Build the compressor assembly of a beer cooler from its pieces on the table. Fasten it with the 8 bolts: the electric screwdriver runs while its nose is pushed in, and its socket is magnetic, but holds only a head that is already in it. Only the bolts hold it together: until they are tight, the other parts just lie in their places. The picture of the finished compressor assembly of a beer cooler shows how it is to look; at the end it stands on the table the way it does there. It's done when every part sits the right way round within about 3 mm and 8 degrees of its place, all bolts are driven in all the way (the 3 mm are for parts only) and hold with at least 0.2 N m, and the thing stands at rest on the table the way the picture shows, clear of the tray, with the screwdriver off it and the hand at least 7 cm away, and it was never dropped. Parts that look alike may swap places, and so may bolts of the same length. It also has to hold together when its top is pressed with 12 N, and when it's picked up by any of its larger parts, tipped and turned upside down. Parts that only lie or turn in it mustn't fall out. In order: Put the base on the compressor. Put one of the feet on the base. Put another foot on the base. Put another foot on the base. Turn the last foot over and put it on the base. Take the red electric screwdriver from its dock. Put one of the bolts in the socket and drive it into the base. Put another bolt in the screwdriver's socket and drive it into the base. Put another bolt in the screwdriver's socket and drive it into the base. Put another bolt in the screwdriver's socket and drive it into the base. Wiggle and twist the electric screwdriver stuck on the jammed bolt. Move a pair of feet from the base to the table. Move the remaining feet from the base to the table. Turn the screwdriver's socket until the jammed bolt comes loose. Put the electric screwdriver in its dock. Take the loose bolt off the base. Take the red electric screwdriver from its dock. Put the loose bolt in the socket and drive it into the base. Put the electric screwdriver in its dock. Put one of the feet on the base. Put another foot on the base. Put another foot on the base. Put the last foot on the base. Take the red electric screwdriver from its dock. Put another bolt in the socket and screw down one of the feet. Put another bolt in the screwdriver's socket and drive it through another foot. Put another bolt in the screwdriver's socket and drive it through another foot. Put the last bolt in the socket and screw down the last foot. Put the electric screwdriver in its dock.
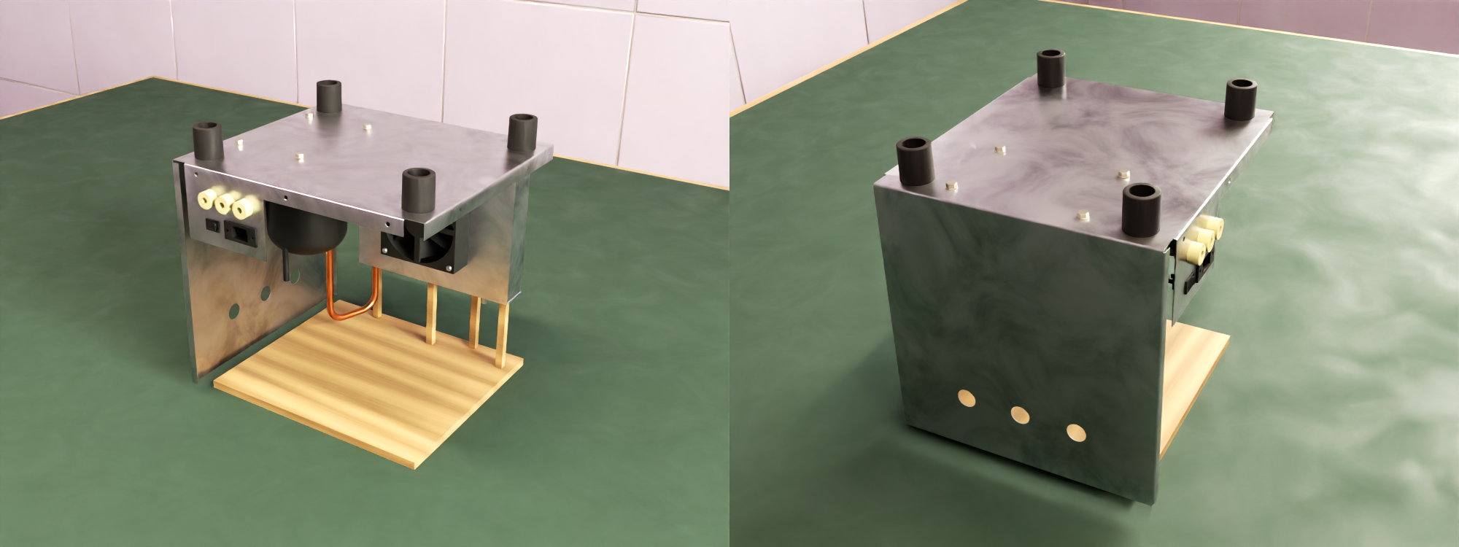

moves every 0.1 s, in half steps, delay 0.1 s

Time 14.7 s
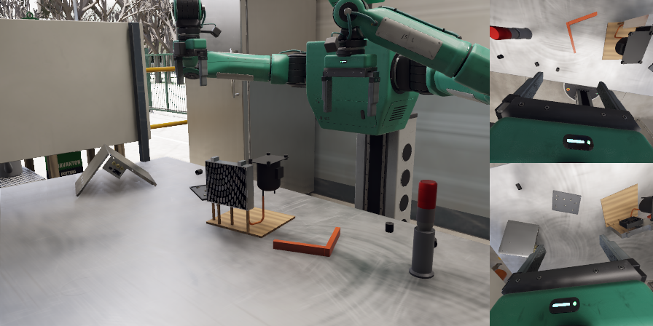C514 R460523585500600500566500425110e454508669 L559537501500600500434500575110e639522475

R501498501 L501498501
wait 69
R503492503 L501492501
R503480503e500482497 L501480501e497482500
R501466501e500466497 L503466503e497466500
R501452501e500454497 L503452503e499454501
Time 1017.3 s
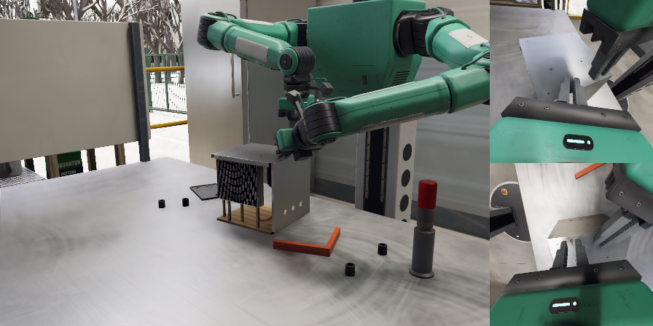C514 R533562531500600500442500418016e478484603 L523564521469547583594501534008e630516479

R496502504
R493504507
R490506507
R488508508
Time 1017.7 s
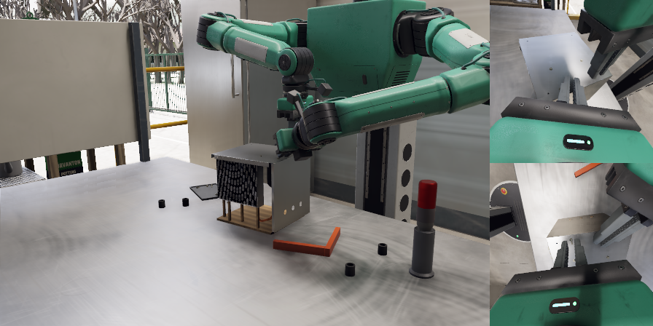C514 R532563532500600500442500418013e477484604 L523564521469547583594501534008e630516479

R491512508
R494514505
R497510503499500501500
R499506501
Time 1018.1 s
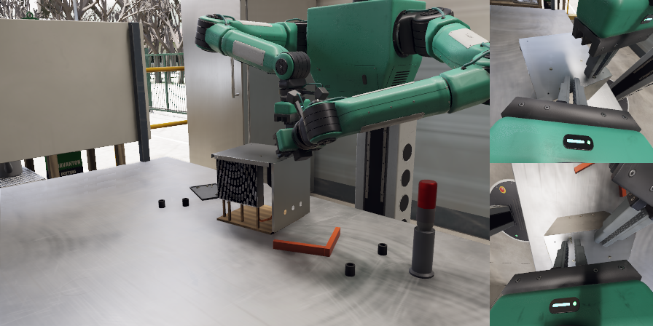C514 R531565533500600500442500418013e477485605 L523564521469547583594501534008e630516479

R499502501
hold
R499500501
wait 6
R500502500
hold
hold
hold
hold
hold
R501502501499500499487
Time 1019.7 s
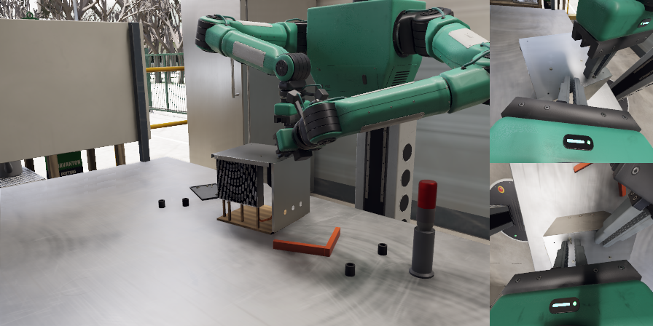C514 R531566533500600500442499418013e477486604 L523564521469547583594501534008e630516479

hold
R500502500500500500500
R497502500
hold
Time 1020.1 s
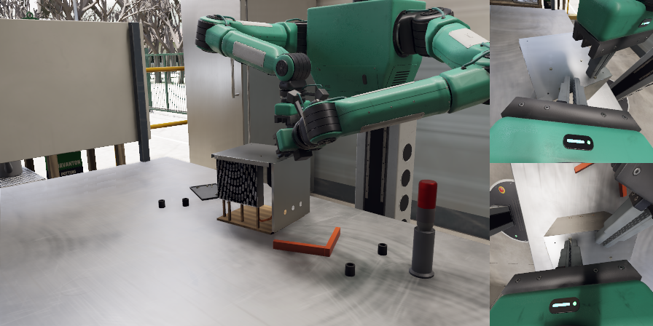C514 R531566533500600500442500418001e477486604 L523564521469547583594501534008e630516479

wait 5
R497498500
R499492501
R499478501
R499468501
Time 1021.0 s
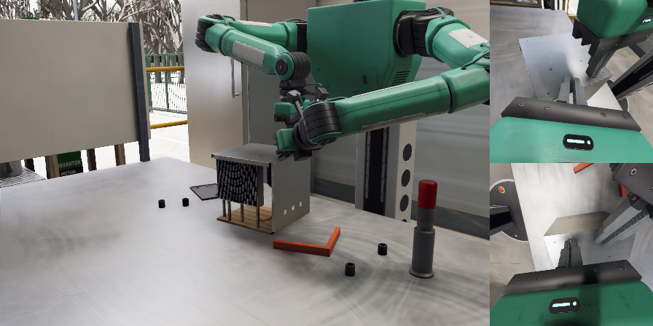C514 R531564533500600499442499418001e477485605 L523564521469547583594501534008e630516479

R499462501 L503520503
R499462501 L503518503
R499470501 L503514503
R500480503 L503510503
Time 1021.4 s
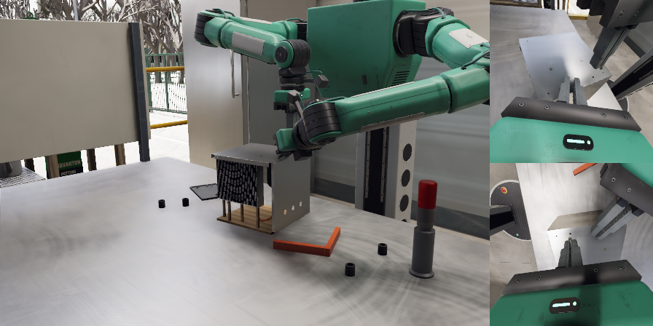C514 R530556533500600499442499418001e476481606 L523564521470547583594501534008e630516479

R500488503 L503506503
L501500501
L503490495
L506478486
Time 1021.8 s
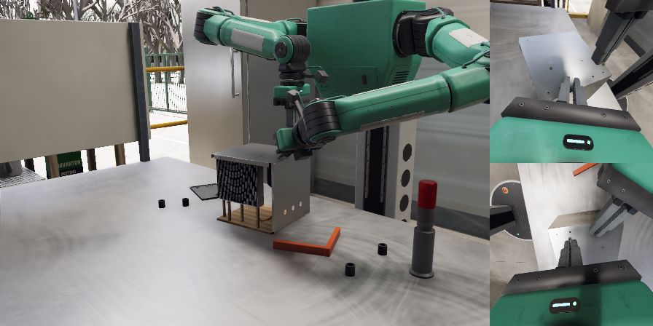C514 R530555533500600500442500418001e476480606 L523563521470548582594500534008e631515479

L510468475
L513464470
L511470474
L508478482
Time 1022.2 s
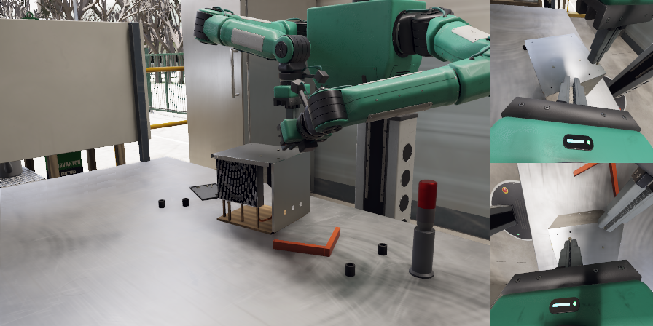C514 R530555533500600500442500418001e476480606 L526557514470549582594500534008e633512478

L503486492
hold
hold
hold
hold
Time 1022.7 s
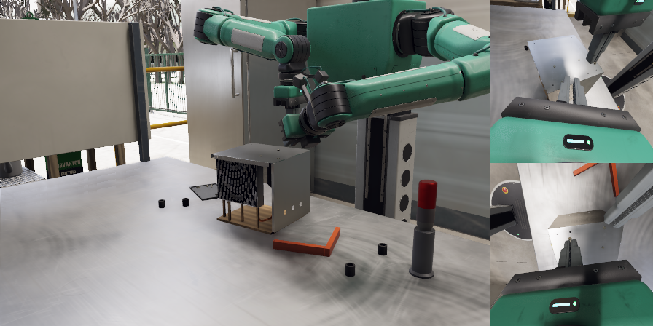C514 R530555533500600500442500418001e476480606 L526555513470549582594500534008e634511478

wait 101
R498498507497500497500 L506494497496498498500
R495498512495500494500 L513488491493498495500
R489500521491502490500 L524478481489496494500
R484502527488504487500 L534470469484494491500
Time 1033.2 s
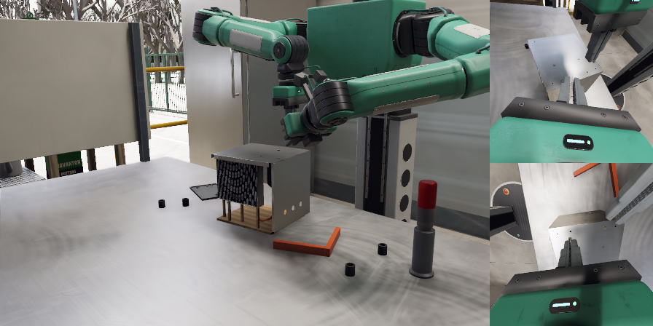C514 R530555534503600497442499418001e473481610 L528554511470552580594499535008e637508477

R480504534483504481500 L545462457478492487500
R477504540480504478500 L555458448473490484540
R471502542477504475500 L561460442471490483540
R471500545476504473500 L566464438471490483540
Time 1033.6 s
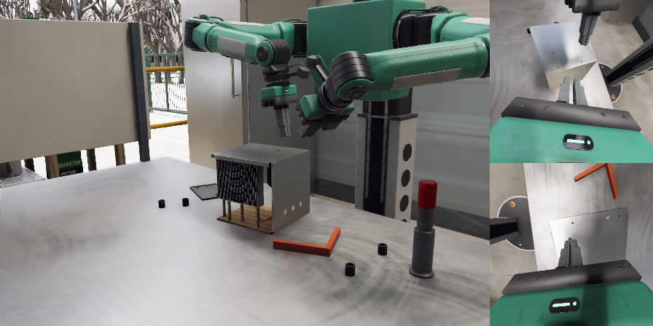C514 R525556541517597484440497420001e462487629 L538546501471568567591497542020e648498476

R471500545476504473500e462538607 L566476438473490481529
R469504544477504475500 L569486436470490481500e541466507
R468504542477506475500e478548611 L572496433470490481500
R468500542476506473500 L575502433471490483500
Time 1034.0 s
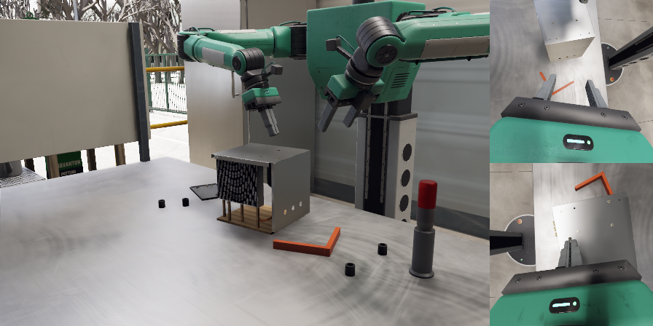C514 R518556550534588466436495423001e455495653 L553541486476584549587496550060e659490478

R471504545476504473500 L576514432470488481500
R468500545476504473500 L573514426470488481500
R469500544476504473500 L572522430470490481500
R469500544476504473500 L570530432470490481500
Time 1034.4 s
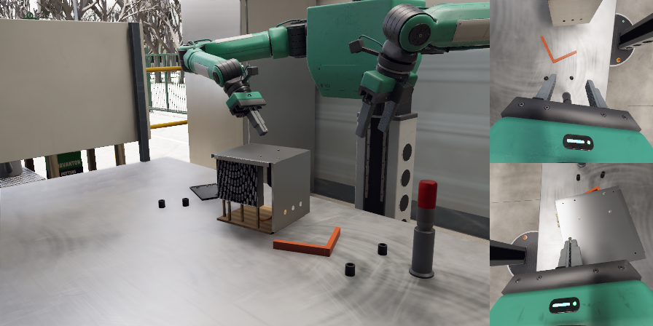C514 R511557560549572451433495426001e455506677 L569545471485595528581496558060e668489481

R468498545476504473500 L567540434471490483500
R468498545476506473500 L558548442475490484500
R465498545476506473500 L548556454480492486500
R465498545476504473500 L537560467482494489500
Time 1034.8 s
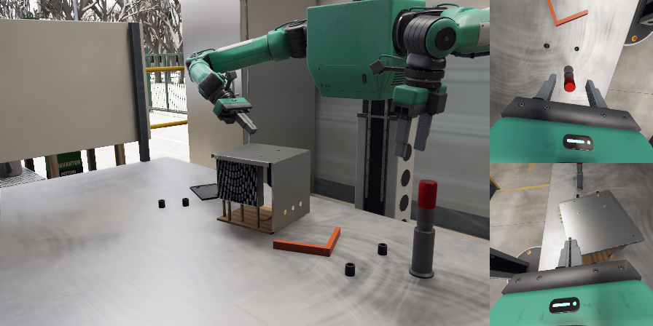C514 R504557569559551437429496430001e461515697 L582554457495600508576498565060e673490482

R468498545477502475500 L524564479488496492500e496508498
R472498544477504475500 L512568489
R477498537480504478500 L504568496497500500500
R480500529484504482500 L501566499
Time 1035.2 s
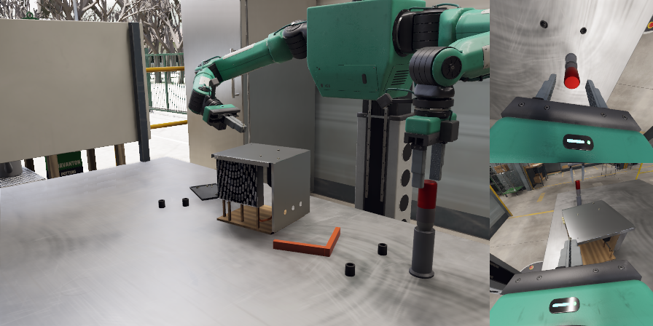C514 R497557578564529429426498433001e468522709 L587569452500600501575499567060e672493482

R486500520489502488500 L500558500
R492500515493500493500 L501548501
R498498507 L501536501
L501526501
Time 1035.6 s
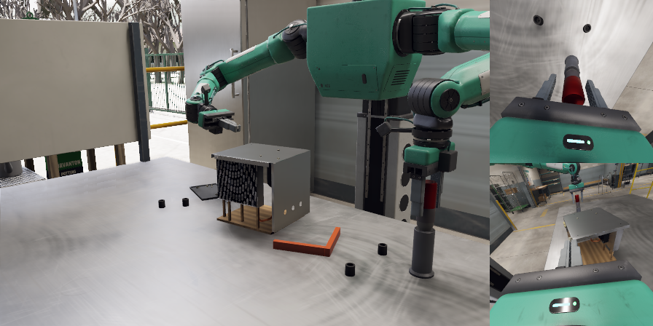C514 R494557582565518426425499434001e470525712 L587581452500600501575500567060e670496481

R501498501 L503516503
L501508504
hold
hold
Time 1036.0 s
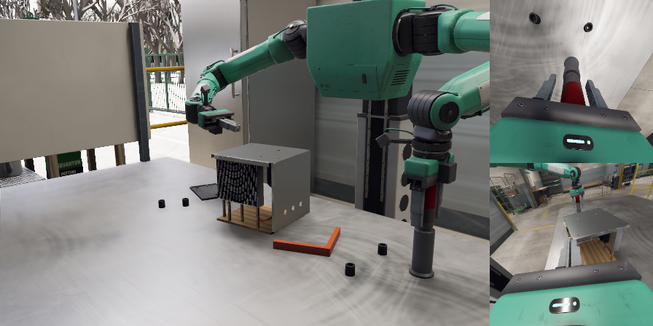C514 R494557582565518426425499434001e470525712 L587585452500600500575500567060e670497481

hold
hold
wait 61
L501498501
L503498503500500500460
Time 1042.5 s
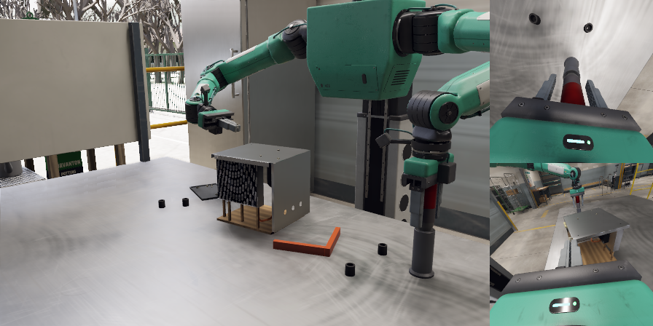C514 R494557582565518426425499434001e470525712 L587585452500600500575500567060e670497481

L503498503500500500460
L501498501500500500460
L501498501500500500490
L501496501500500500490
L501492501500500500490
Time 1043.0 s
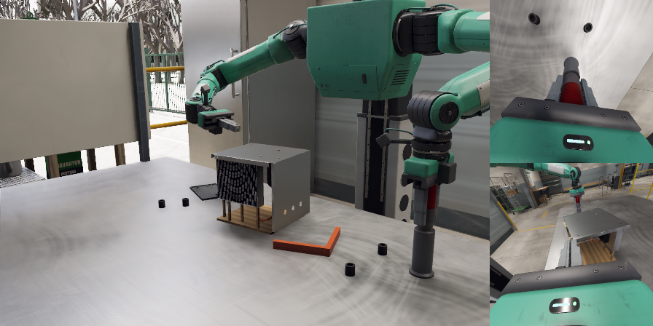C514 R494557582565518426425499434001e470525712 L587585453500600501575500567034e670497481

L501482501
L503466503e503486500
L501448504
L501432504
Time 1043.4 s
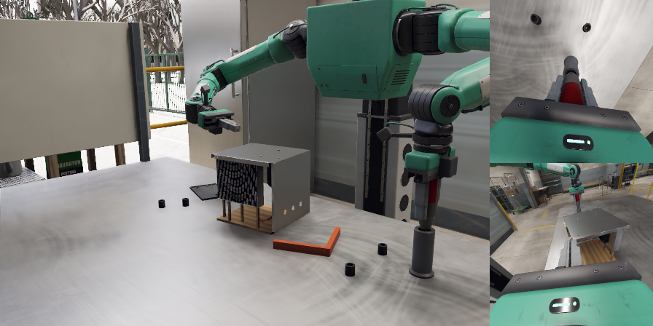C514 R494557582565518426425499434001e470524712 L587579453500600501575500567034e671494482

L501422501
L501418501
L499416501
L497424508500502500500
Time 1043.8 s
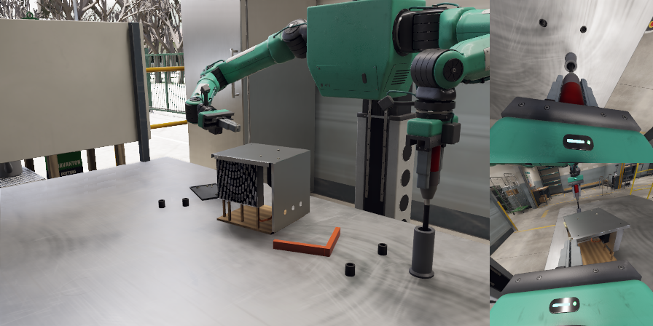C514 R494557582565518426425499434001e470524712 L587562453500600501575500567034e674491483

L492434515500506500500
L484446527500512500500
L474456540500518500500
L463462557499524499500e475486490
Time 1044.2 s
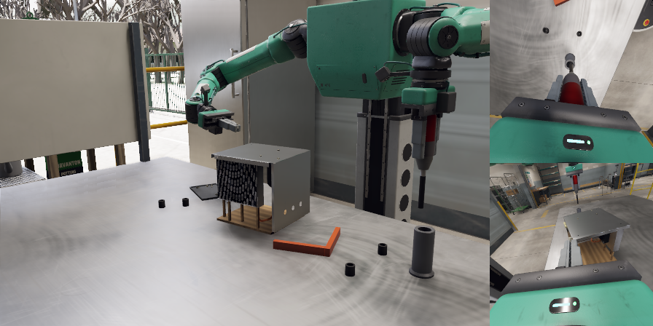C514 R494557582565518426425499434001e470524712 L584550458500600500580500560034e674489483

L455462570500530500500
L449462578500534500500
L447460582500536500500e453486486
Re493502498 L447458582500536500500
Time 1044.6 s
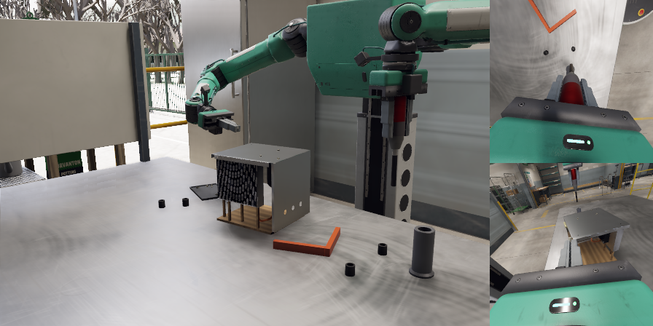C514 R494557582565518426425499434001e470525712 L573543474500600500592500538034e666486480

L447458579500536500500
L446460581501536501500
L446466581501534501500
L443464580500536500500
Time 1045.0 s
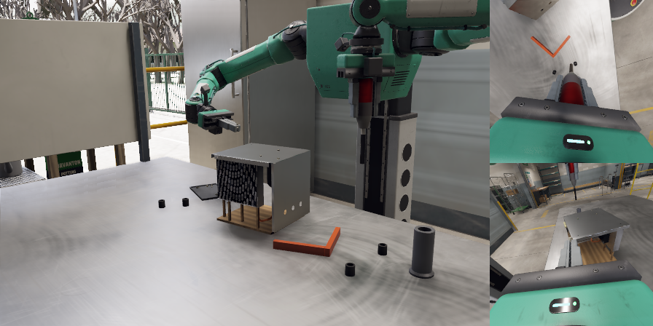C514 R494557582565518426425499434001e469524712 L561535491500600500599500513034e654482477

L443462580500536500500
L444462585500536500500e417474497
L444462588500536500500
L446462586500536500500
